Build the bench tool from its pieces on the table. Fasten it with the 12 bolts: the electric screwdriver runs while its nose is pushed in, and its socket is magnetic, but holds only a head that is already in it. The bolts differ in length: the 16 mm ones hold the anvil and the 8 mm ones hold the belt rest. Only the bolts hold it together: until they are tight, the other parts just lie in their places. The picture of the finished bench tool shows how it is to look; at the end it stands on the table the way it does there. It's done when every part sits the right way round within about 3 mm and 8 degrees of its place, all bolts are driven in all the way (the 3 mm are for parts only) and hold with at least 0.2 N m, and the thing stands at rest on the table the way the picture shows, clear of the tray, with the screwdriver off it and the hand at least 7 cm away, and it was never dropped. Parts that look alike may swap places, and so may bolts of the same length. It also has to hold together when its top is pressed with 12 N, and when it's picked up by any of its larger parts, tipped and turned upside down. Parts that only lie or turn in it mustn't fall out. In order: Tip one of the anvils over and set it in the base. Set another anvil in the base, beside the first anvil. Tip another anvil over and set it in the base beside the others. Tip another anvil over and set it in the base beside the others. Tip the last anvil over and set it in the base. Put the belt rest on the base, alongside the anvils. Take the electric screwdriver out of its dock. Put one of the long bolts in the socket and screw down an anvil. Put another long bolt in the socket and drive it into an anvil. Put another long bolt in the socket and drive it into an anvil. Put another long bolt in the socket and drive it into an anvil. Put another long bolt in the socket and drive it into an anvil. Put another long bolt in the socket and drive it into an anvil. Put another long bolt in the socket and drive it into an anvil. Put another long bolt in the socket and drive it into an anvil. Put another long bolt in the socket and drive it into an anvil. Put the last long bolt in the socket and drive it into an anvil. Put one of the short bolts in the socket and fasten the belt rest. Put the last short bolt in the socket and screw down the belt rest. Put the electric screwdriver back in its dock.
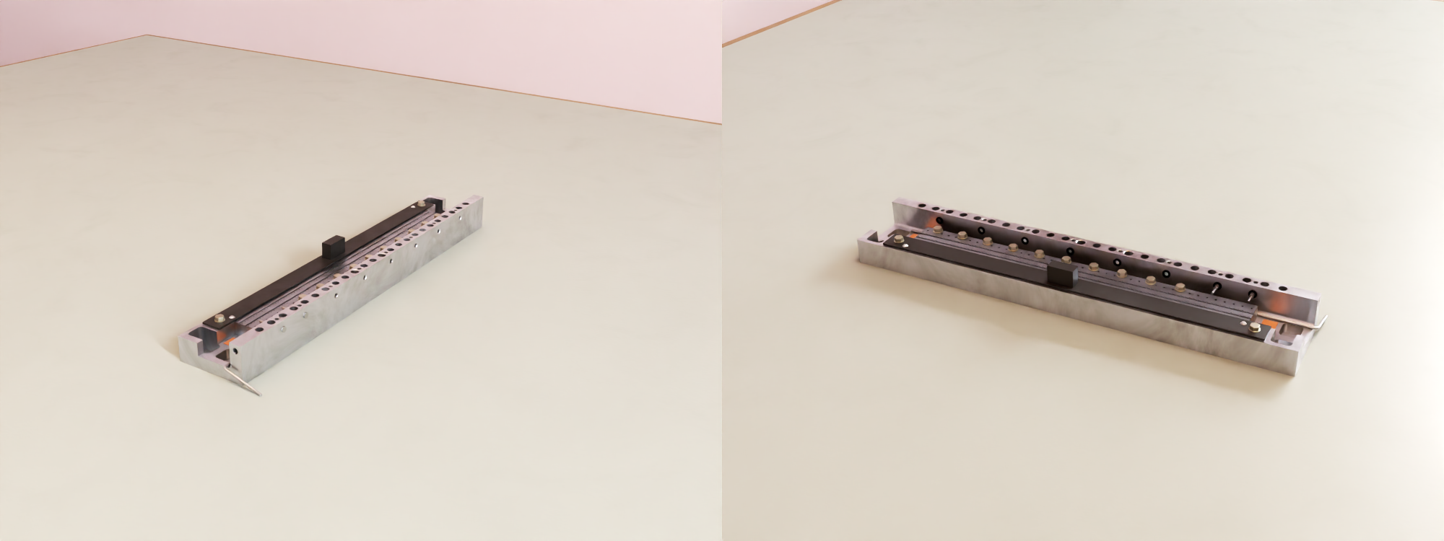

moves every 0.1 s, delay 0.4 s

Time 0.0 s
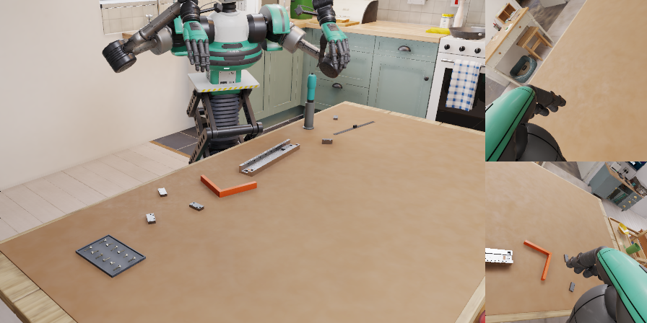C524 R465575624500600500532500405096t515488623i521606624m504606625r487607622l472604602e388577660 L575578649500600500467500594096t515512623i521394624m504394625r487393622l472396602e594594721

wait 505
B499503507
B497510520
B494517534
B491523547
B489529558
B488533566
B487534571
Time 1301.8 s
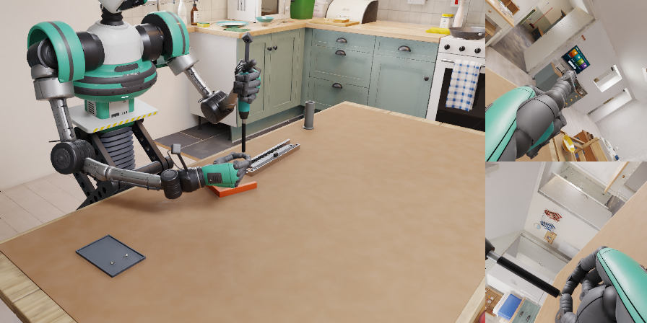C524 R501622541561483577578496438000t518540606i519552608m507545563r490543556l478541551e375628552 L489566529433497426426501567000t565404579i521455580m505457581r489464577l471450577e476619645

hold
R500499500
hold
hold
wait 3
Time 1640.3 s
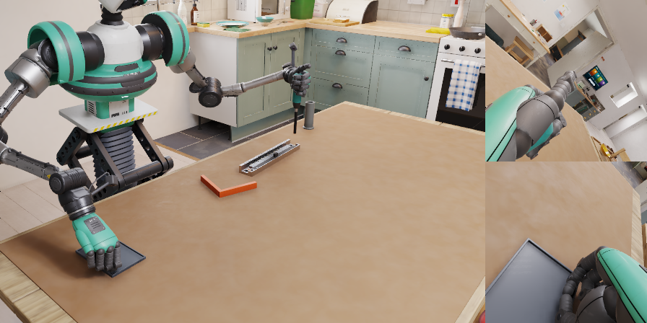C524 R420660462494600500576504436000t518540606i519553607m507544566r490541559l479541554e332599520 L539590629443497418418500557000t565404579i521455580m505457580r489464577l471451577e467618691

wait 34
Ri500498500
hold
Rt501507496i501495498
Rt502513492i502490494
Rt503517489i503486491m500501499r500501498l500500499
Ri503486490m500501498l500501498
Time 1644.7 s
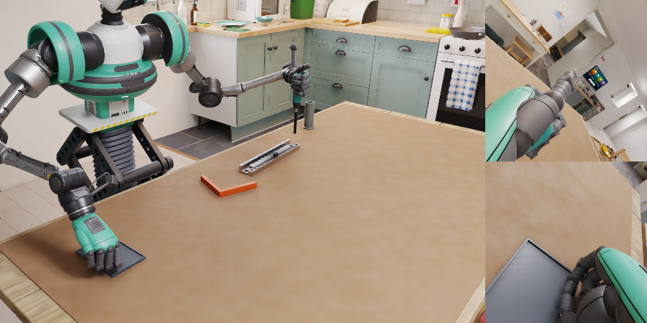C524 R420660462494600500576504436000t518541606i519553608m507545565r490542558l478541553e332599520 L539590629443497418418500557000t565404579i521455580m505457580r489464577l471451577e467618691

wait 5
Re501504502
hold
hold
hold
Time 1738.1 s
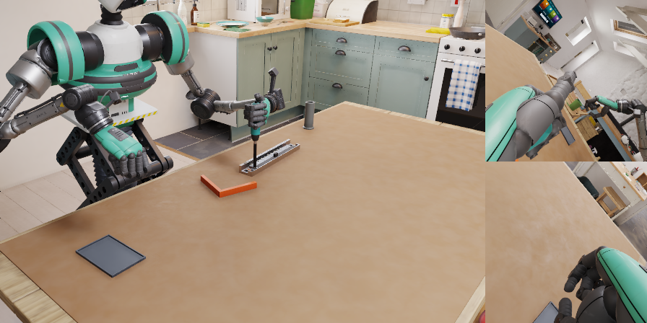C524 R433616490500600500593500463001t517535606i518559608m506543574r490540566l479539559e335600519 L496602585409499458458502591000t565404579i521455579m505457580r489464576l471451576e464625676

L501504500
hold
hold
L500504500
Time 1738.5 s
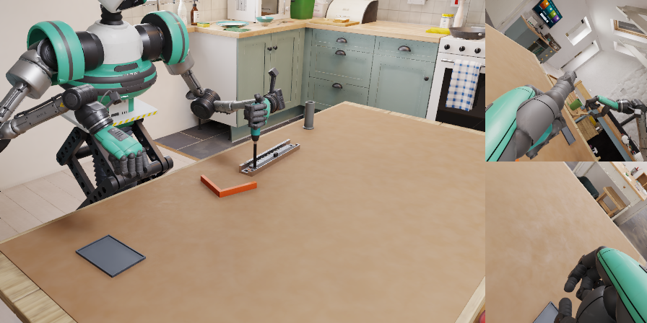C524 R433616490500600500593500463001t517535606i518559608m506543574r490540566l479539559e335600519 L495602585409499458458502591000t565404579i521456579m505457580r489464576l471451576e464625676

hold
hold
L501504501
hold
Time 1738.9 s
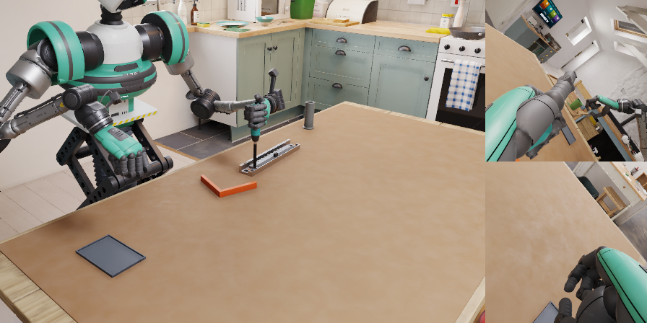C524 R433616490500600500593500463001t517535606i518559608m506543574r490540566l479539559e335600519 L496602585409499458458502591000t565404579i521456579m505457580r489464576l471451576e464625676

L501504500
hold
L501505500
hold
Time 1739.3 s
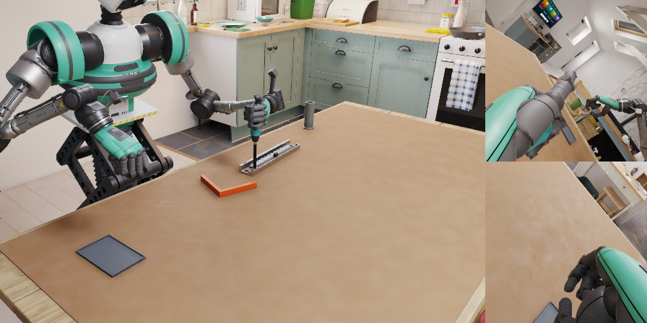C524 R433616490500600500593500463001t517535606i518559608m506543574r490540566l479539559e335600519 L496603585409499458458502591000t565404579i521456579m505457580r489464576l471451577e464625676

hold
hold
hold
L500504500
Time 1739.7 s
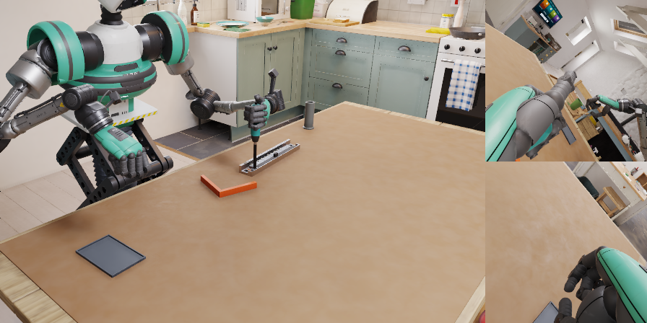C524 R433616490500600500593500463001t517535606i518559608m506543574r490540566l479539559e335600519 L496603585409499458458502591000t565405579i521456579m505457580r489464576l471451577e464625676

hold
L500505500i500501498
hold
hold
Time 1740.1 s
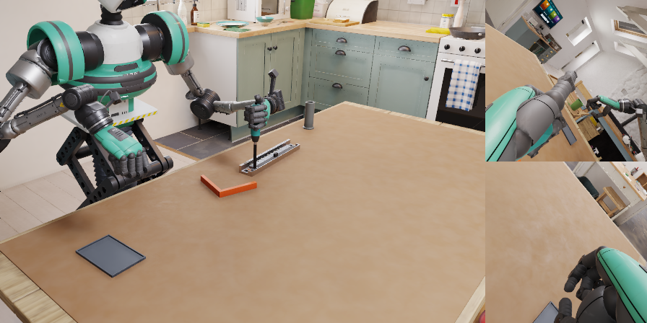C524 R433616490500600500593500463001t517535606i518559608m506543574r490540566l479539559e335600519 L496603585409500457458502590000t566405579i521456579m505457580r489463577l471451576e464625676

hold
hold
hold
Le495503495
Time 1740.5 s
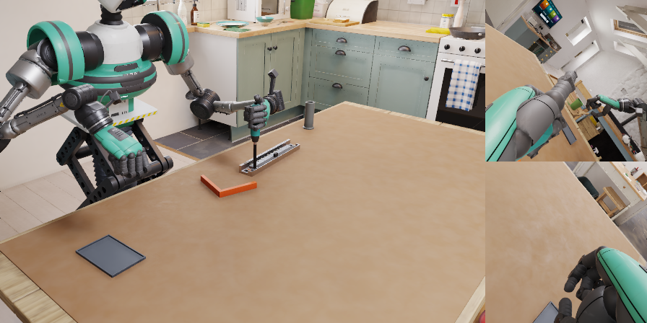C524 R432616490500600500593500463001t517535606i518559608m506543574r490540566l479539559e335600519 L495603585409500458458502591000t566405579i521456578m505457580r489463577l471451576e464625676

hold
hold
hold
hold
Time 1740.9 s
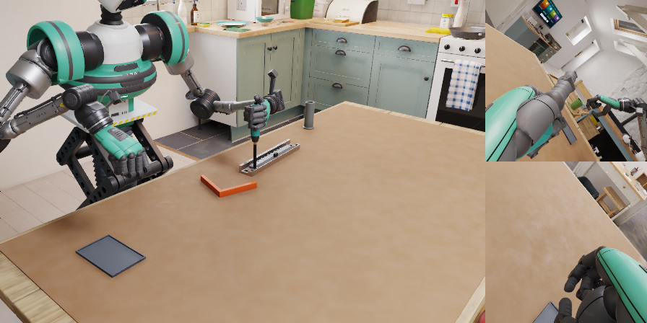C524 R433616490500600500593500463001t517535606i518559608m506543574r490540566l479539559e335599519 L495603585409500458458502591000t566405579i521456578m505457580r489463577l471451576e463626675

hold
hold
hold
hold
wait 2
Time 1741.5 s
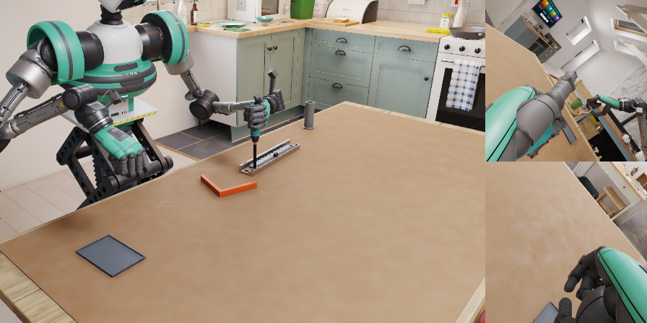C524 R433616490500600500593500463001t517535606i518559608m506543574r490540566l479539559e335599519 L495603585409500458458502591000t566405579i521457578m505457579r489464577l471451576e463626675

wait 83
L502495500
L503478500
L503471500
L500475500i500501497
L498487500
L499494500
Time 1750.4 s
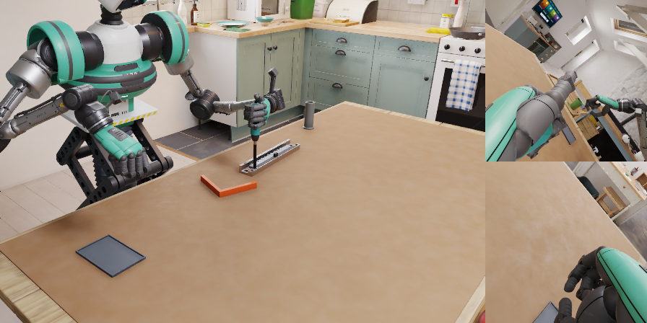C524 R433616490500600500593500463001t517535606i518559608m506543574r490540566l479539559e335600519 L496598585409499458458501591000t565405579i521457578m505457579r489464577l471451576e464625674

hold
hold
hold
hold
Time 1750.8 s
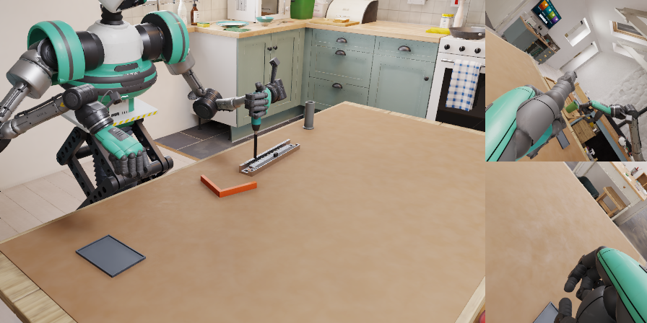C524 R433616490500600500593500463001t517535606i518559608m506543574r490540566l479539559e335599519 L496593584409498458458501591000t565405579i521457578m505457579r489464577l471451576e466624674

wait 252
L501499502
L505496510500497499500
L511494519500493499500
L519492529501489499500
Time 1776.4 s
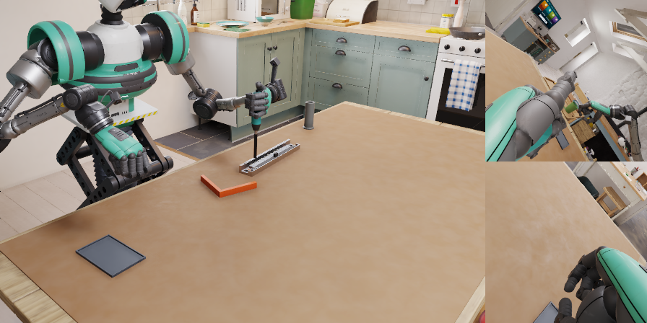C524 R433616490500600500593500463001t517535606i518559608m506543574r490540566l479539559e335599519 L496593584409498458458501591000t565405579i521457578m505457579r489464577l471451576e466625674

L525491536500486499500
L527490539500485500500
L527489540500485500500
L527490541500485499500
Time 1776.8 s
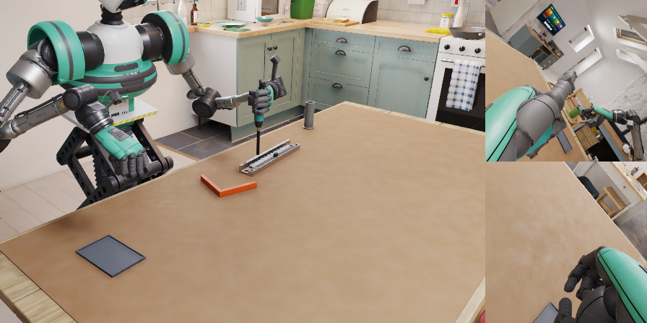C524 R433616489500600500593500463001t517535606i518559608m506543574r490540566l479539559e335599519 L501591592414498449449501586000t565405579i521457578m505457579r489464577l471451576e464624679

L527492542500485499500l500501499
L527492540500485500500
L527491538500485500500
L526492538500485499500
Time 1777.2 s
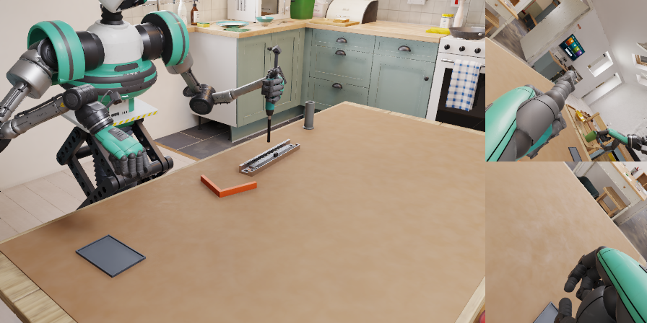C524 R433616490500600500593500463001t517535606i518559608m506543574r490540566l479539559e335599519 L515587611430499429429502570000t565405579i521457578m505457579r489464577l471451576e459623687

L527493538500485499500
L528492538500485500500
L528490538500485500500
L527490539500484500500
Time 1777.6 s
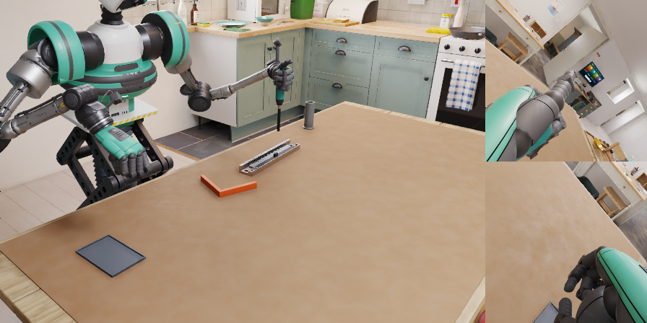C524 R433616490500600500593500463001t517535606i518559608m506543574r490540566l479539559e335599519 L526584625446498416416502554000t565405579i521457578m505457579r489464577l471451576e456622692

L525492540500484500500
L525492540501485500500
L527490540501485499500
L529490540500484499500
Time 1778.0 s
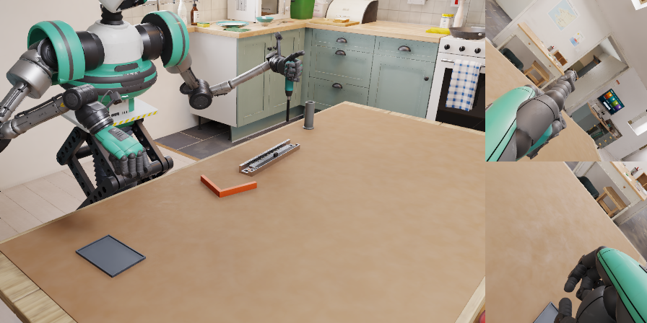C524 R433616490500600500593500463001t517535606i518559608m506543574r490540566l479539559e335599519 L541580644469498405405502531000t565405579i521457578m505457579r489464577l471451576e456620695

L530490540500484500500e507490510
L529490539501485500500
L527489539501485500500
L527490539500484500500
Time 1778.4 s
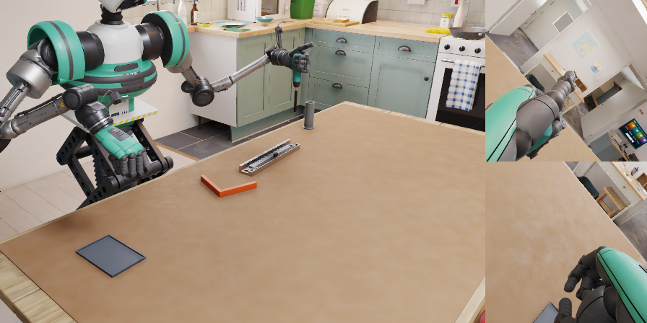C524 R433616490500600500593500463001t517535606i518559608m506543574r490540566l479539559e335599519 L554577661492497400400503508000t565405579i521457578m505457579r489464577l471452576e458618697

L527492537500484500500
L525492535501484500500
L522492531501485500500
L515499521500490500500
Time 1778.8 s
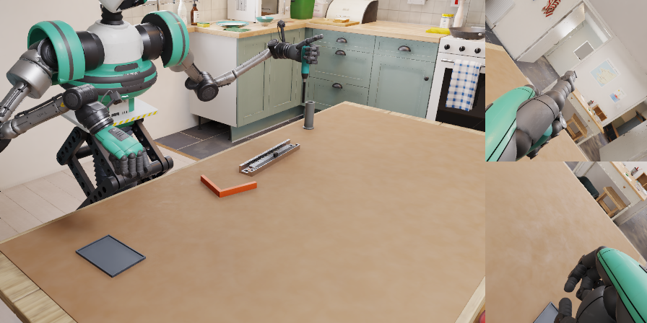C524 R433616490500600500593500463001t517535606i518559608m506543574r490540566l479539559e335599519 L565573677511497401401503489000t565405579i521457578m505457579r489464577l471452576e462613701

L507507510500495500500
L502507503501497500500
hold
L500499499
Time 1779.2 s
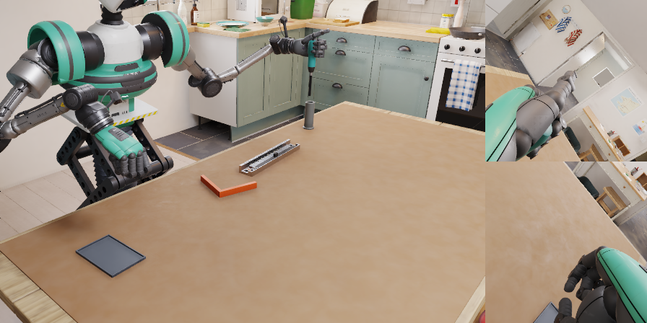C524 R433616490500600500593500463001t517535606i518559608m506543574r490540566l479539559e335599519 L575571690530497405405503470000t565405579i521457578m505457579r489464577l471452576e465611702

L500499499501500501500
hold
hold
hold
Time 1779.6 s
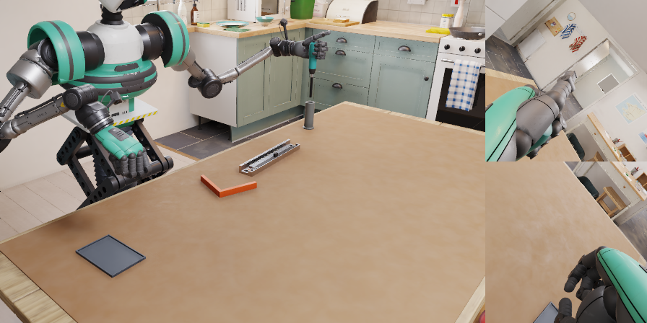C524 R433616490500600500593500463001t517535606i518559608m506543574r490540566l479539559e335599519 L576573691533497406406503467000t565405579i521457578m505457579r489464577l471452576e464611702

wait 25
L499500500
L500505500
L500510499
L501512498
L501515499
L500519500e495505498
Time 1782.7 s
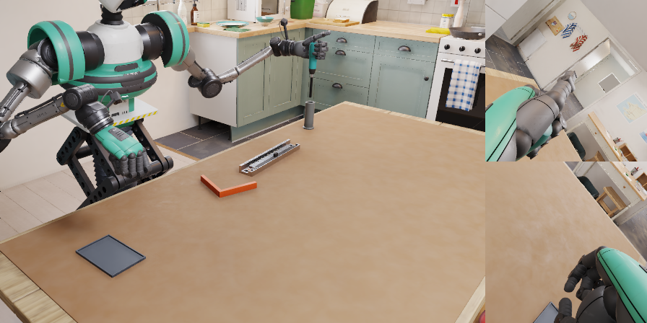C524 R433616490500600500593500463001t517535606i518559608m506543574r490540566l479539559e335599519 L576574691533498406406502467000t565405579i521457578m505457579r489464577l471452576e464612702

L499523500
L499526500
L499527500
L499528500501500501500
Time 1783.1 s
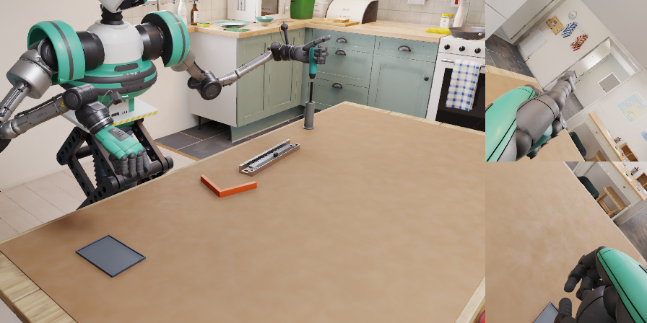C524 R433616490500600500593500463001t517535606i518559608m506543574r490540566l479539559e335600519 L576580690533498405406502467000t565405579i521457578m505457579r489464577l471452576e463614700

L499528501
L499523500
L500517499
L500507499
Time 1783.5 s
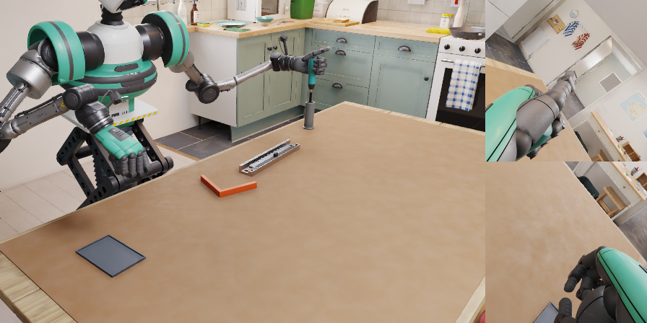C524 R433616490500600500593500463001t517535606i518559608m506543574r490540566l479539559e335600519 L576592690533498406406502467000t565405579i521457578m505457579r489464577l471452576e461617697

hold
hold
hold
L500499500
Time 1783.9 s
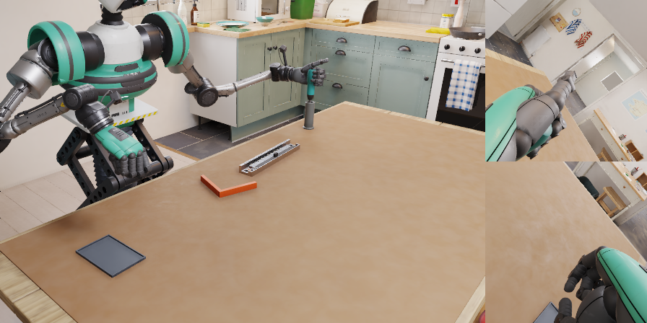C524 R433616490500600500593500463001t517535606i518559608m506543574r490540566l479539559e335600519 L576601690533498406406502467000t565405579i521457578m505457579r489464577l471452576e461619694

hold
hold
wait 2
L500499500
L500500501
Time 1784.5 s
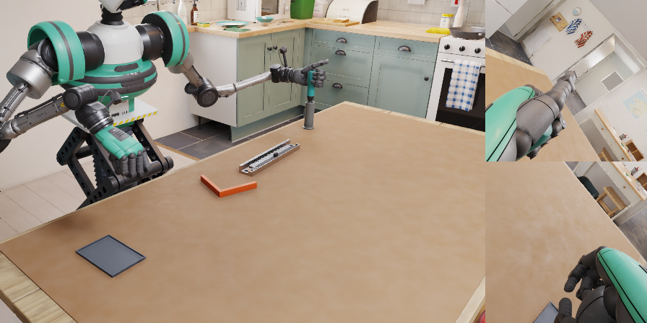C524 R433616490500600500593500463001t517535606i518559608m506543574r490540566l479539559e335600519 L576601690533498406406502467000t565405579i521457578m505457579r489464577l471452576e461619695

L500501501
L500502500
L500502500
L500503500
L500503500
L500502500
L500501500
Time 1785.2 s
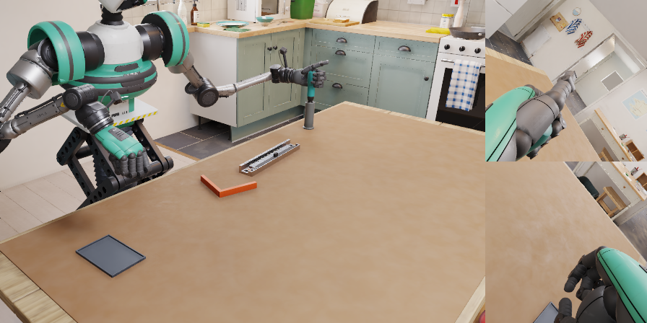C524 R433616490500600500593500463001t517535606i518559608m506543574r490540566l479539559e335600519 L576602690533498405406502467000t565405579i521457578m505457579r489464577l471452576e461619694

L499501500
L499502499
L500502500
L500502500
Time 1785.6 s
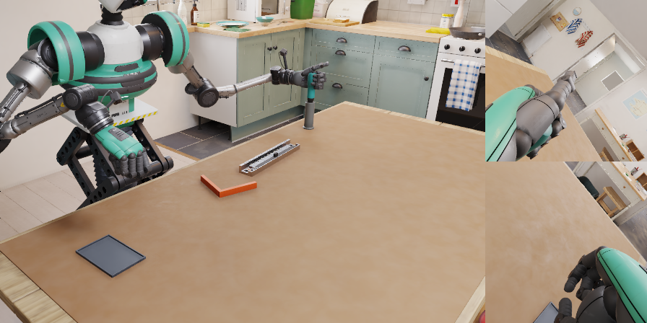C524 R433616490500600500593500463001t517535606i518559608m506543574r490540566l479539559e335600519 L577604691533498406406502467000t565405579i521457578m505457579r489464577l471452576e462619694

L500502500
L500502500
L500499500
hold
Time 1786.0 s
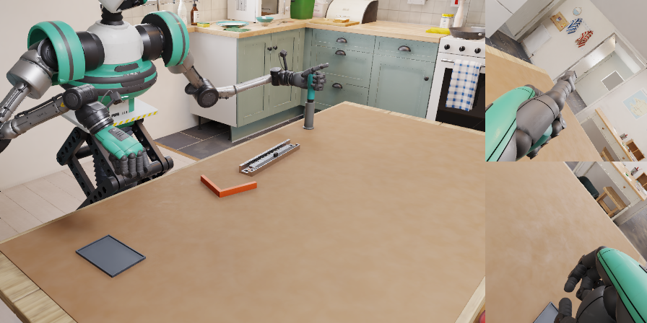C524 R433616490500600500593500463001t517535606i518559608m506543574r490540566l479539559e335600519 L577605690533498406406502467000t565405579i521457578m505457579r489464577l471452575e462619693

hold
hold
hold
hold
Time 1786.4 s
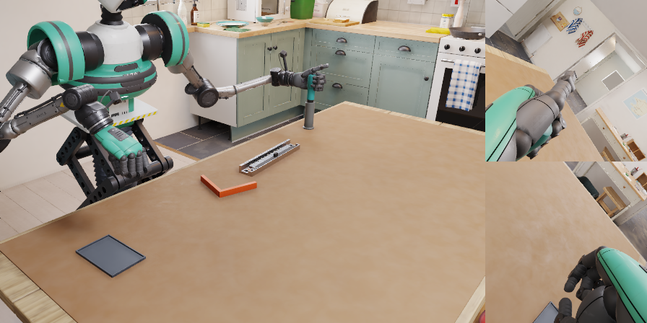C524 R433616490500600500593500463001t517535606i518559608m506543574r490540566l479539559e335600519 L577605690533499406406502467000t565405579i521457578m505457579r489464577l471452575e462619694

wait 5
L500500501500500500500i500498502m500498502r500497501l500499501
Li500488515m500488517r499486516l499493508
Li501470525m500472527r498465527l499486513
Li501467521m500467525r497463523l498486511
Lr498475511
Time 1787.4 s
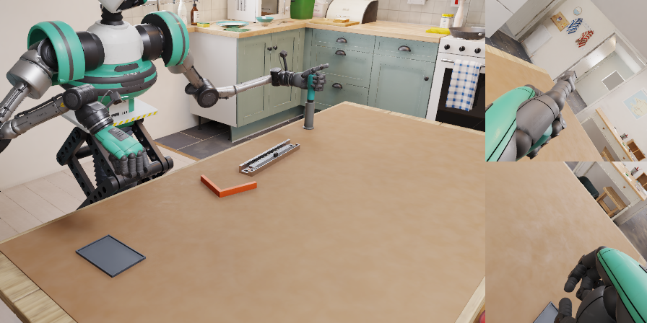C524 R433616490500600500593500463001t517535606i518559608m506543574r490540566l479539559e335600519 L577605691533498406406501467000t565405579i521456580m505456581r489462579l471451577e462619693

Li501489502m500486505r500489503l498493503
Lm500492501l499495502
Lt500500501
Lm500498500
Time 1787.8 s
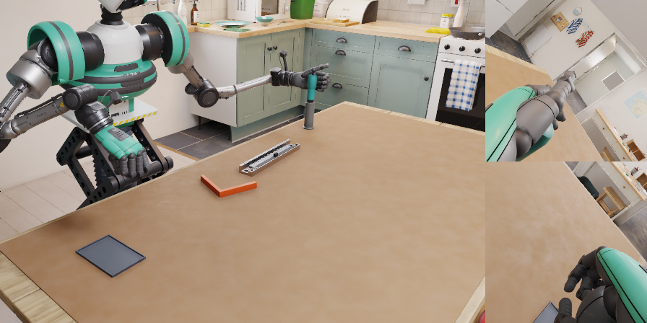C524 R433616490500600500593500463001t517535606i518559608m506543574r490540566l479539559e335600519 L577605691533499406406502467000t564404579i523422604m505422610r486424605l469436589e462619694

hold
hold
Lt501501500
hold
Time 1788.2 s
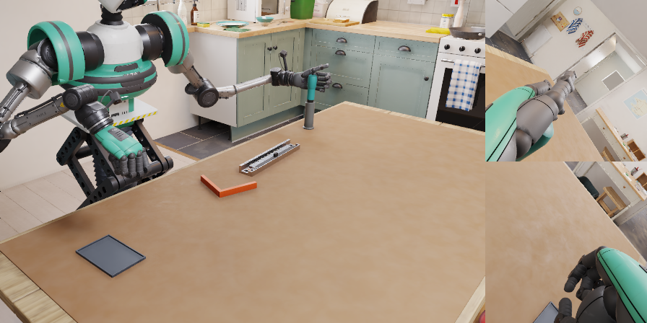C524 R433616490500600500593500463001t517535606i518559608m506543574r490540566l479539559e335600519 L576605691533499406406502467000t565405580i523419604m505416611r487422606l468431591e462619694

hold
Lt499500500
Lt498499500
hold
Li500497502m500499501
Lt501501501i502482508m500489506r500496502
Lt504503501i507456504m500464508r498477508l498491505
Lt503504503i509448492m501442495r494451503l492470507
Lt501505505i508460482m501446482r492443488l486456498
Lt501505505r493458479l486461487
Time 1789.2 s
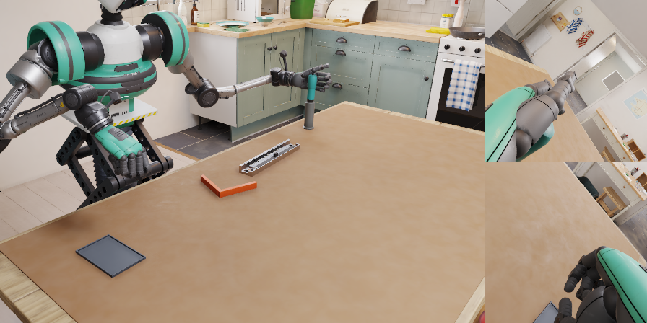C524 R433616490500600500593500463001t517535606i518559608m506543574r490540566l479539559e335600519 L577605691533499406406501467000t565405580i523413609m505412614r486421607l468431591e462619694

Lt502504503i502492492m500489490l491478486
Lt502503502i501496496m500495494r499494493
Ll499496496
Lt501501501
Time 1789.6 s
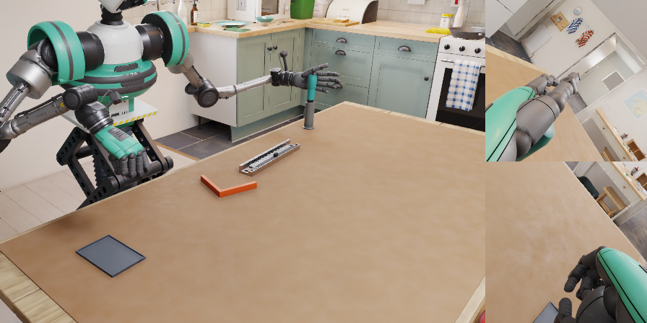C524 R433616490500600500593500463001t517535606i518559608m506543574r490540566l479539559e335600519 L577605691533499406406501467040t567410585i533359599m506350606r479363605l457392595e462619694

hold
hold
L500500501t499499500
L501500508t499499499
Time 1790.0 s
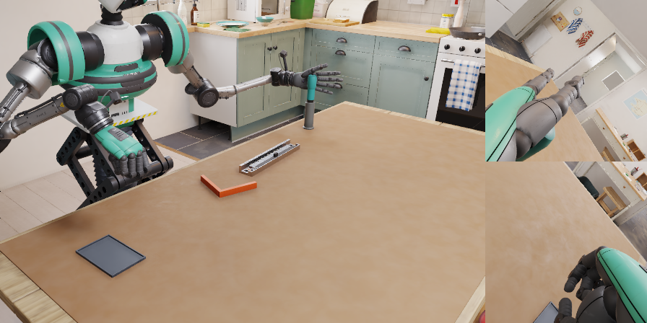C524 R433616490500600500593500463001t517535606i518559608m506543574r490540566l479539559e335600519 L577605691533499406406501467050t570414587i534354593m506343597r477352593l451377584e462619694

L502501514499500499500
L502500518
L502499520
L503498526
L505498529
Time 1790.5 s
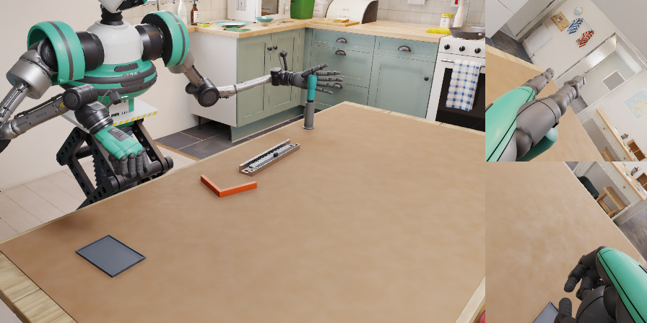C524 R433616490500600500593500463001t517535606i518559608m506543574r490540566l479539559e335600519 L577606695533498406406502467049t569413587i534354593m506343597r477352593l451377584e463618694

L504499526
L503500518
L501500509
hold
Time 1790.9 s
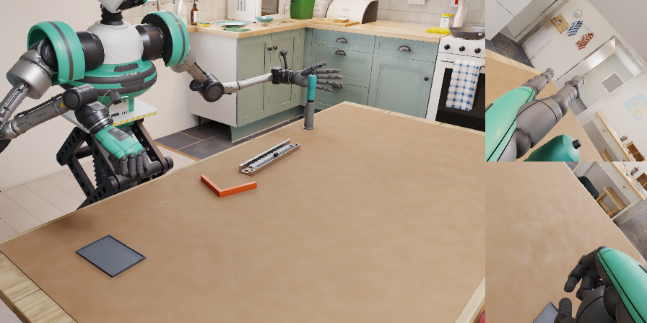C524 R433616490500600500593500463001t517535606i518559608m506543574r490540566l479539559e335600519 L579605706533497406406502467050t569413587i534354593m506343597r477352593l451377584e468612698

hold
hold
hold
hold
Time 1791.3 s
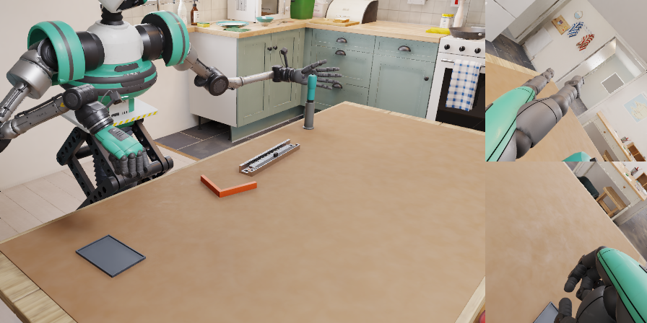C524 R433616490500600500593500463001t517535606i518559608m506543574r490540566l479539559e335600519 L579605709533498406406502467050t569413587i534354593m506343597r477352593l451377584e471609700

hold
hold
hold
hold
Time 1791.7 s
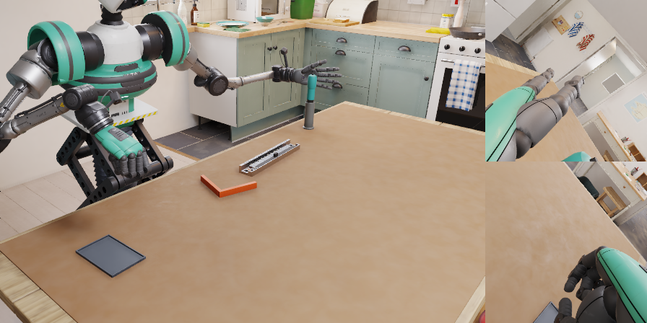C524 R433616490500600500593500463001t517535606i518559608m506543574r490540566l479539559e335600519 L579605709533498406406502467050t569413587i534354593m506343597r477352593l451377584e471609700

hold
hold
hold
hold
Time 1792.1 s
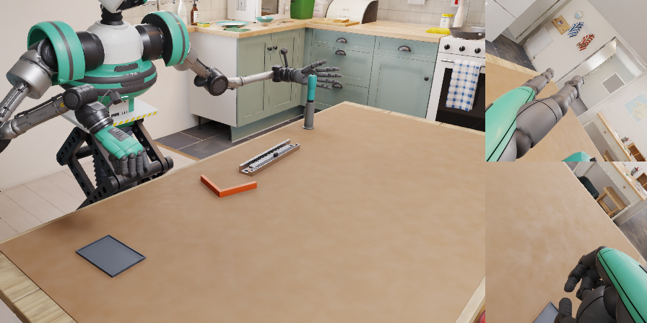C524 R433616490500600500593500463001t517535606i518559608m506543574r490540566l479539559e335600519 L579605709533498406406502467050t569413587i534354593m506343597r477352593l451377584e471609700

done
